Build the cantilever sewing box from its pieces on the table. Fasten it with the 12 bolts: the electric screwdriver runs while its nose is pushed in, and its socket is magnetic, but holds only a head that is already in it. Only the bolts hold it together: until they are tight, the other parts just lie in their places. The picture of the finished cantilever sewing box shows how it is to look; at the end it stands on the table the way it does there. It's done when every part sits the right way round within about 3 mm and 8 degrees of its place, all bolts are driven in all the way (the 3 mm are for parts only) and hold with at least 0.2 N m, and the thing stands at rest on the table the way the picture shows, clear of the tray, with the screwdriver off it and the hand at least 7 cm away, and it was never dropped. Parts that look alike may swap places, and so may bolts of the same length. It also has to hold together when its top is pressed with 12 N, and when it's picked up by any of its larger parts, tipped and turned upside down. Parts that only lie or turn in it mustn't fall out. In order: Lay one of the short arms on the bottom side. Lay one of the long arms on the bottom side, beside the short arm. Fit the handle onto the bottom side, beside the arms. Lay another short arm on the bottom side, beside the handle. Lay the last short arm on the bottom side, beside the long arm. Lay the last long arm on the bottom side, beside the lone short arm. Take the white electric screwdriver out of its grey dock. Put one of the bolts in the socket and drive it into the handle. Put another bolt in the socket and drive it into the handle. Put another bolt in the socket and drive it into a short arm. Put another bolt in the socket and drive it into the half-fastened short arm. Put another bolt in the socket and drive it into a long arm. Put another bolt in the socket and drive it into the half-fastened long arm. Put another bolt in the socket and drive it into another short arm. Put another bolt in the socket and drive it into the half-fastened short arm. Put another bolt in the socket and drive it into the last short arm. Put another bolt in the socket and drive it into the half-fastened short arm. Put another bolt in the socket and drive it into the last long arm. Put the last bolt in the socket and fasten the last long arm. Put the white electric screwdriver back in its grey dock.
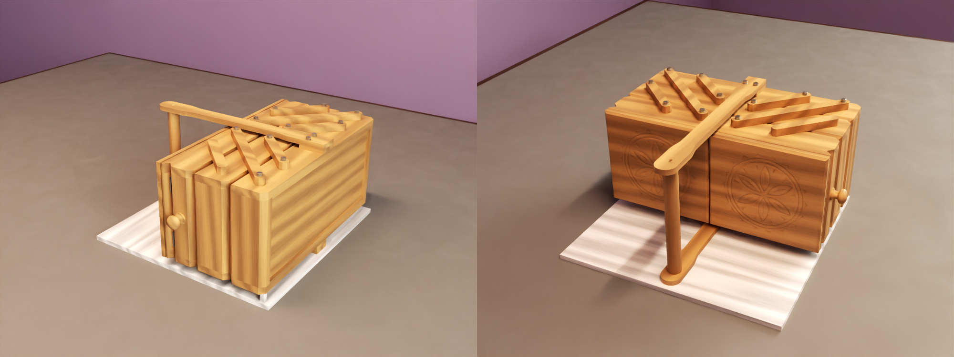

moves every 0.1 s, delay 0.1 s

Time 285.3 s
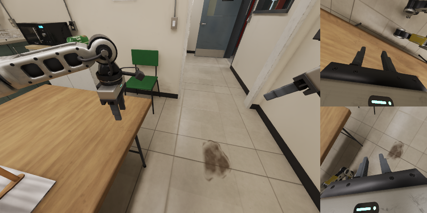C538 R583549328472582550588500548031e628532238 L462572330500600500501500400046e400528292

B451500500
B445500500
B440500500
B436500500
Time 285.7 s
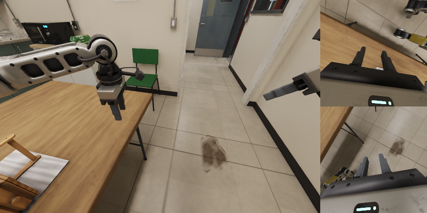C538 R583550328472582550588500548031e628532237 L462572330499600500501500400046e400528291

B433500500
B431500500
B428500500
B427500499
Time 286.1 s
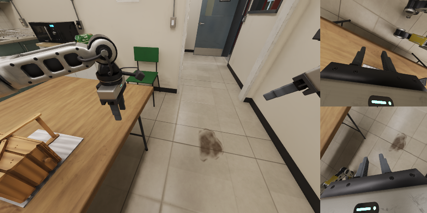C538 R583549328472582550588500548031e628532237 L462572330499600500501500400046e400528290

B427500499
B428500500
B429500500
B432500500
